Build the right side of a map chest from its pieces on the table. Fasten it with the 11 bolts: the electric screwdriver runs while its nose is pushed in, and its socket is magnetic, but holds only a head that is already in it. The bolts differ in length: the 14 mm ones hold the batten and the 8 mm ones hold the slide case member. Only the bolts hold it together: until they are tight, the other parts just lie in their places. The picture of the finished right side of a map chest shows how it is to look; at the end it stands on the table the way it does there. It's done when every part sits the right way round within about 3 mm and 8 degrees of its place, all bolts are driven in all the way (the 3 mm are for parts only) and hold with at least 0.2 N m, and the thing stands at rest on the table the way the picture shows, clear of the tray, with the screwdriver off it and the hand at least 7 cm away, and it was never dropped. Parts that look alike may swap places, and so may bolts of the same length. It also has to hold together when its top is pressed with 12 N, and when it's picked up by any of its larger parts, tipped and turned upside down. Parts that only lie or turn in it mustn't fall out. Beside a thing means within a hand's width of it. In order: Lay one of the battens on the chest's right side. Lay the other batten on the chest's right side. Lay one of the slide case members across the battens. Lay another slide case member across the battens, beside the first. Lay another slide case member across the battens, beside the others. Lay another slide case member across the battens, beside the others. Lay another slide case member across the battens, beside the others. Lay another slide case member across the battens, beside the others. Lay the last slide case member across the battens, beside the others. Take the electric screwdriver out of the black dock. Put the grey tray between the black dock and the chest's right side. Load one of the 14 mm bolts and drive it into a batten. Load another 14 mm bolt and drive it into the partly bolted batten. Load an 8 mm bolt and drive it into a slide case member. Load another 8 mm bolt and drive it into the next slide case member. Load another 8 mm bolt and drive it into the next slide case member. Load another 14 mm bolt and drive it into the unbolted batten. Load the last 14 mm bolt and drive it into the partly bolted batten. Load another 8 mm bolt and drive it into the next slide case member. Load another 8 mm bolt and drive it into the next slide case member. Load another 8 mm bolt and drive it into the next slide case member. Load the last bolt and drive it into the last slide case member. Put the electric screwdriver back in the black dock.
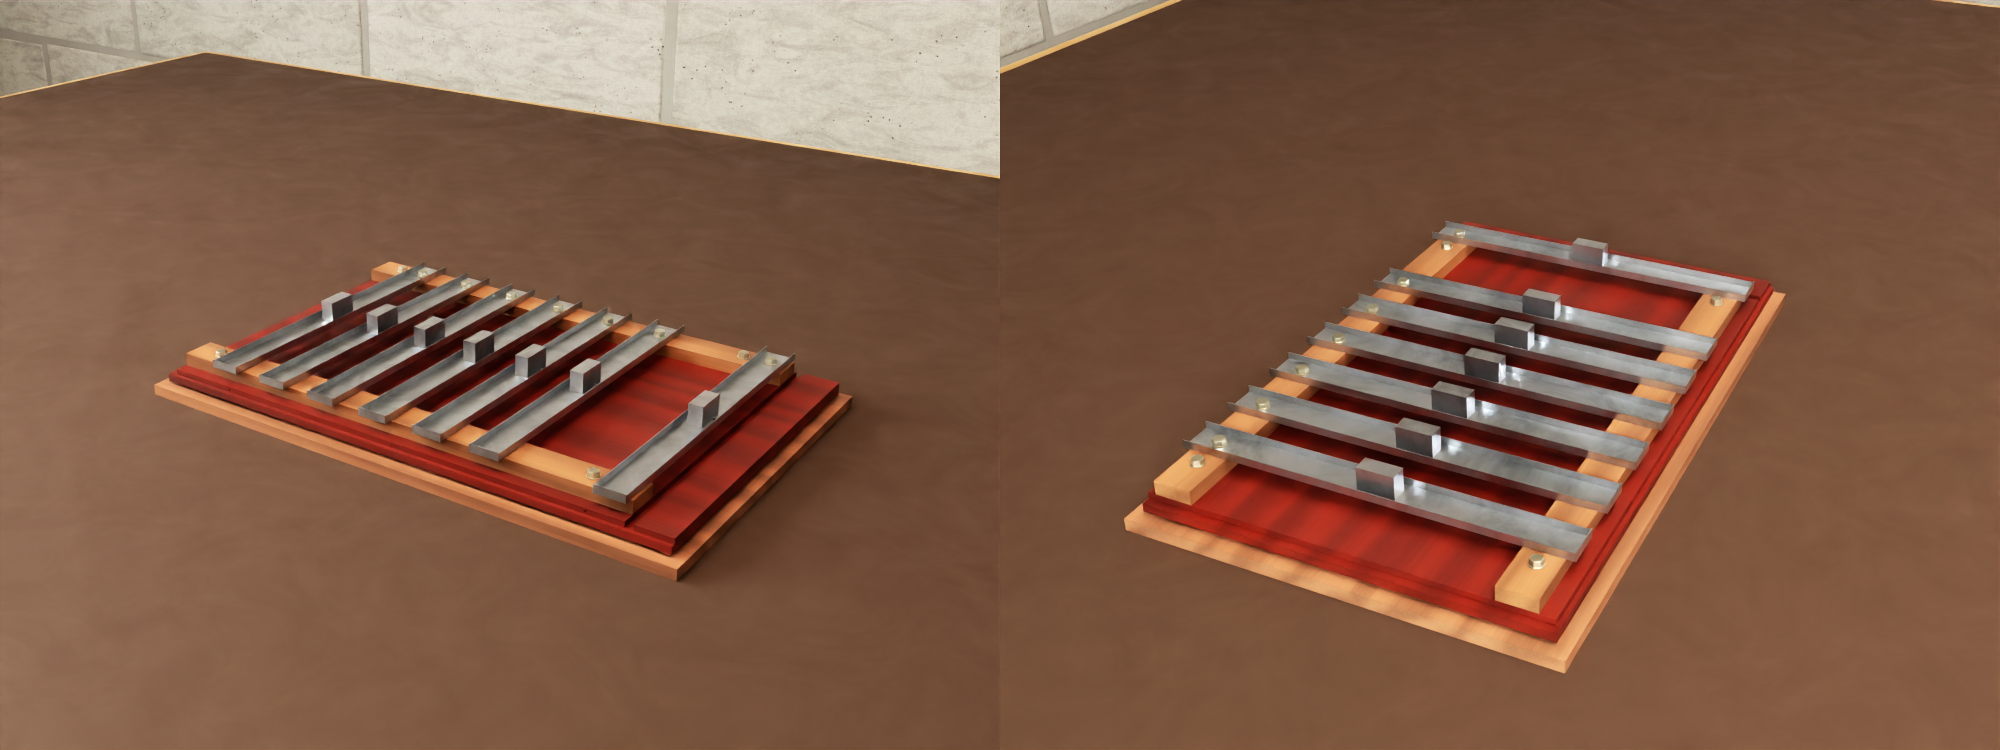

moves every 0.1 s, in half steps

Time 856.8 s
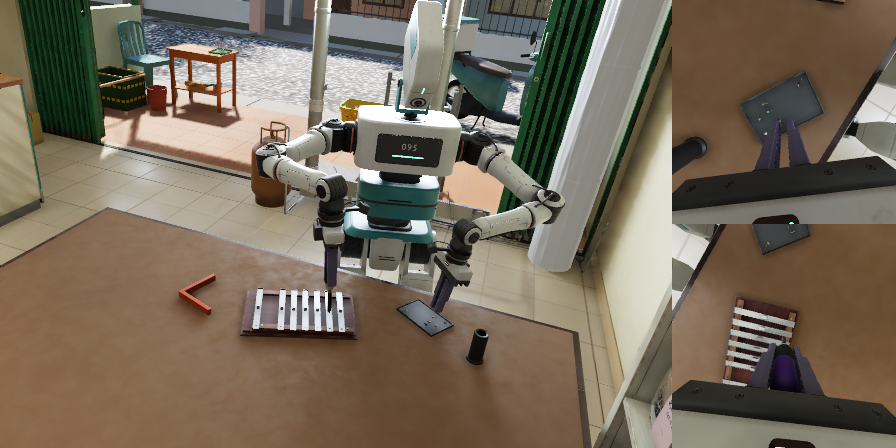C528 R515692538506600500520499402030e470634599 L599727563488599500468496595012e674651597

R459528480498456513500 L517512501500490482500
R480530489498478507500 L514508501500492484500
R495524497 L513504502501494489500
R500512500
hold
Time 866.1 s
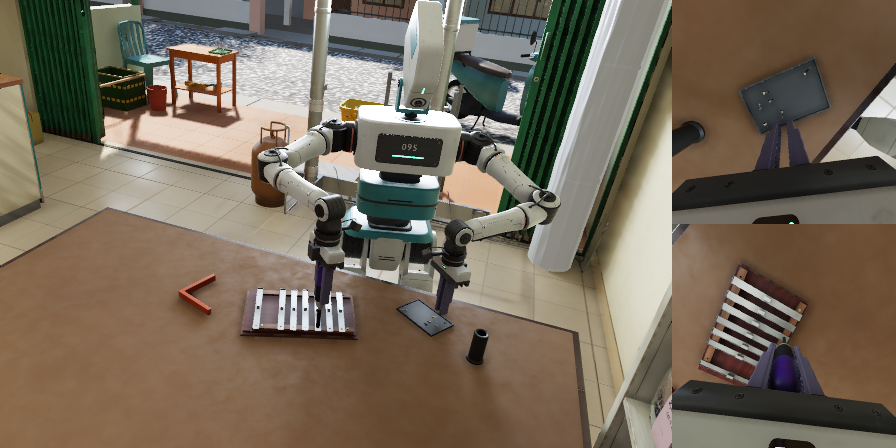C528 R512705536499600498539499408030e471638599 L603729564500600500462500592012e670651595

R500510503
hold
hold
hold
R501510504
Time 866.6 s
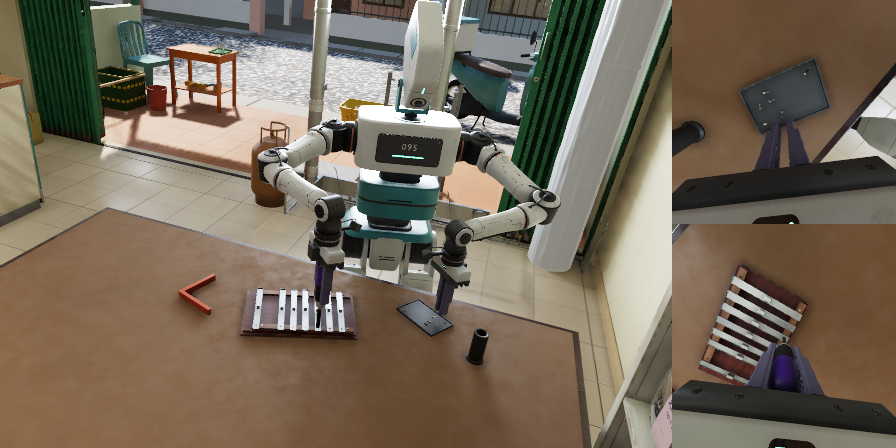C528 R512705536499600498539499408030e471638599 L603729564500600500462500592012e670651595

hold
hold
R500510503
hold
hold
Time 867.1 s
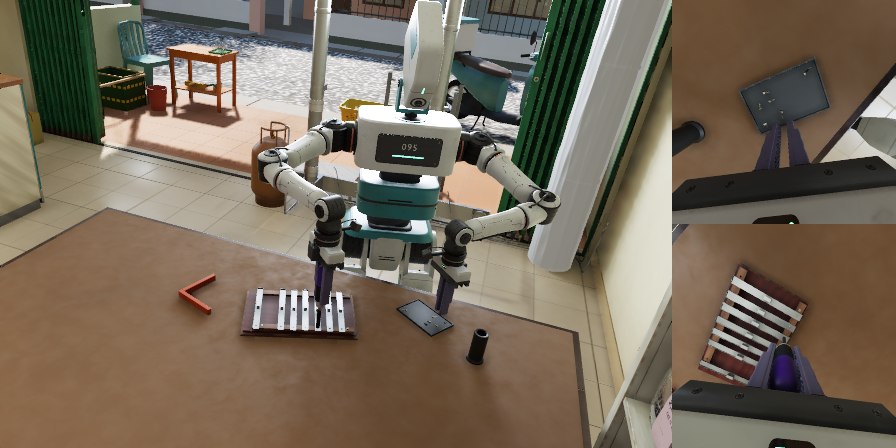C528 R512705536499600498539499408030e471638599 L603729564500600500462500592012e670651595

hold
R501506502
R500500500
R500498500
R500500500
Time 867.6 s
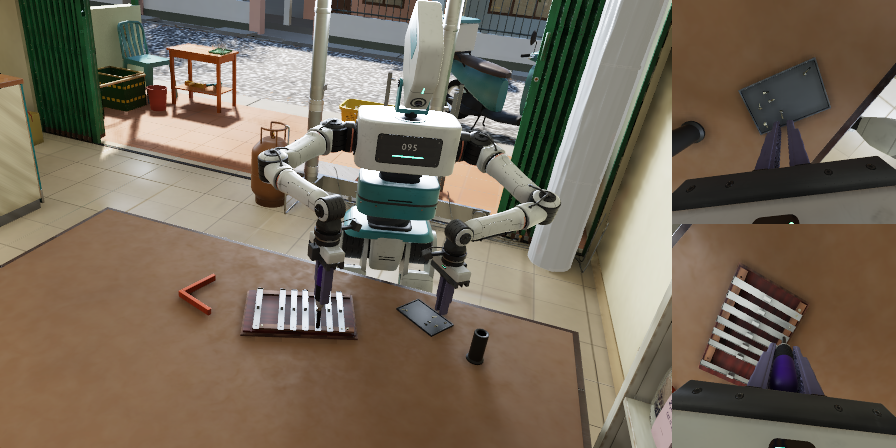C528 R512704536499600499539499408030e471638598 L603729564500600500462500592012e670651595

hold
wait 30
R500504500
R500508503
R500512503
R501516504
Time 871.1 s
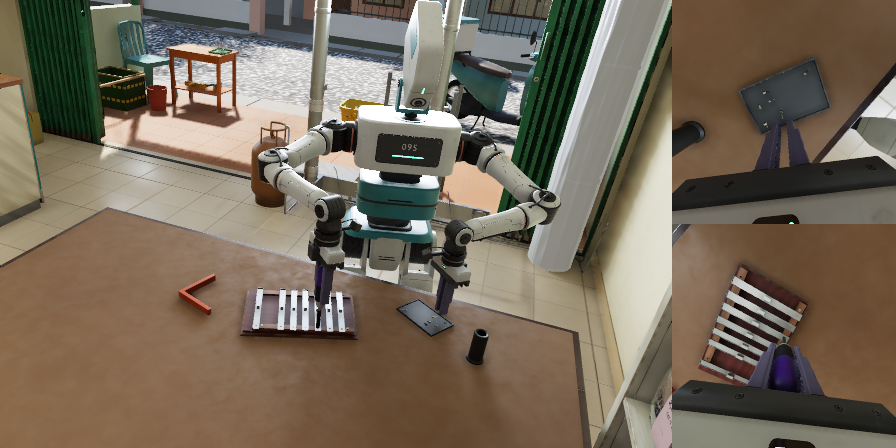C528 R512705536499600499539499408030e471638599 L603729564500600500462500592012e670651595

R500514503
R500512503
R500512503
hold
hold
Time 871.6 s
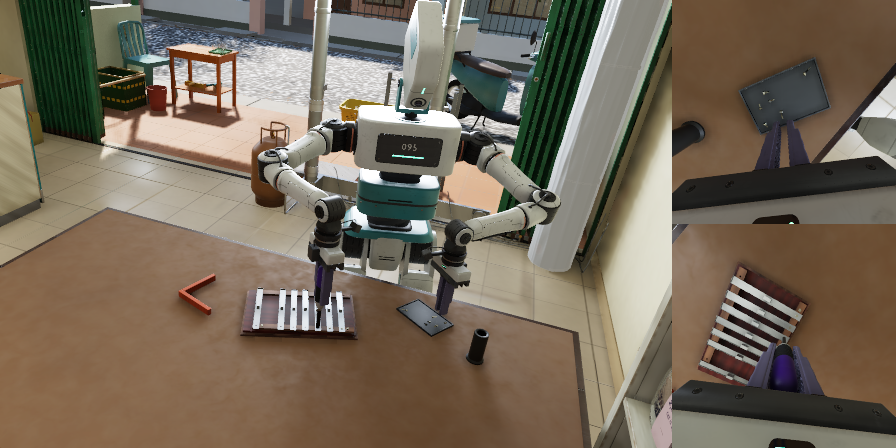C528 R512705536499600499539499408030e471638599 L603729564500600500462500592012e670651595

R500512503
hold
hold
hold
hold
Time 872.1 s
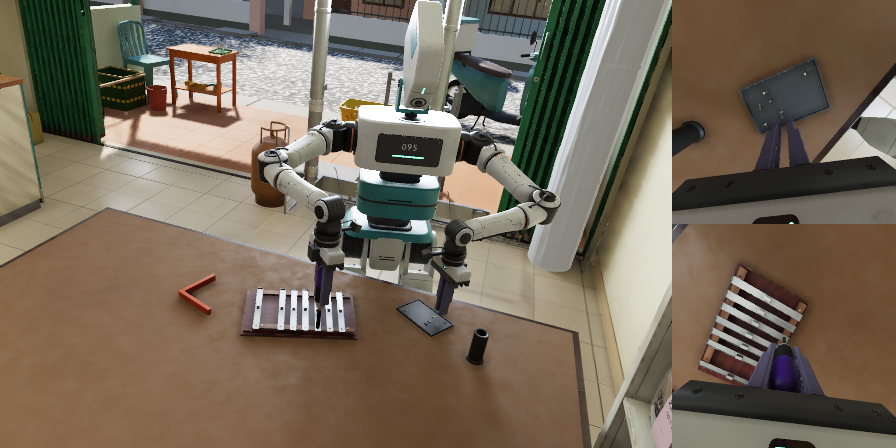C528 R512705536499600499539499408030e471638599 L603729564500600500462500592012e670651595

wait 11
R501506502
R500498500
R502496499
R500498500
R499498508489500499500e473494518
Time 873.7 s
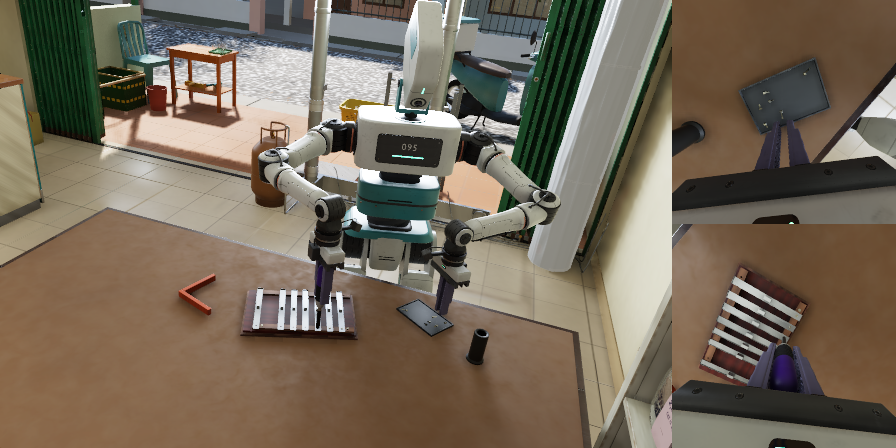C528 R512704536499600499539500408030e471638598 L603729564500600500462500592012e670651595

R499500520475500498500
R498502528466500498500
R498502528465500496500
R500502527466500498500
R500502524469500498500
